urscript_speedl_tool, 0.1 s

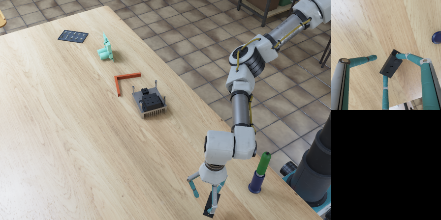R 156 1051 598, 0 100 -1, 92 0 -38, 64, tips 0 -36 199, 35 18 200, -35 19 200. Base. Camera 1141, 1 72 69, 100 -1 0

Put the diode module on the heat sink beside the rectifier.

speedl(in_tool([0.103, 0.050, -0.179, 0.01, -0.01, 0.77]), a=5)
rq_move(184)
set_thumb([0.000, 0.000, 0.000])
set_index([0.000, 0.000, 0.000])
set_middle([0.000, 0.000, 0.000])
set_base([0.000, 0.000, 0.00])
